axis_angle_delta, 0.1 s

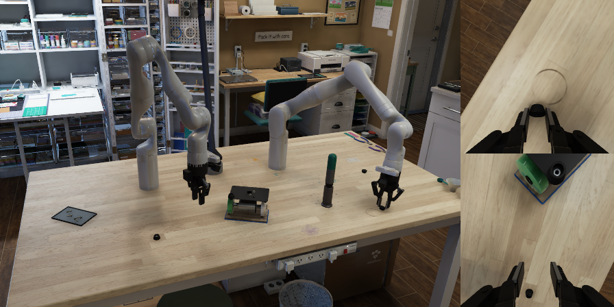R 461 -209 135, 1 0 -100, 96 28 0, 41. L 597 558 39, 8 -15 -99, -86 -51 0, 25. Camera 1773 -578 891, -86 33 -39, 35 94 1

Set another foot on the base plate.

right position: 0.5 -4.8 -2.0; rotation: 0.00 0.00 -1.00 5.0
left position: -0.2 0.4 -0.3; rotation: -0.86 -0.51 0.03 14.4; gripper: 0.0
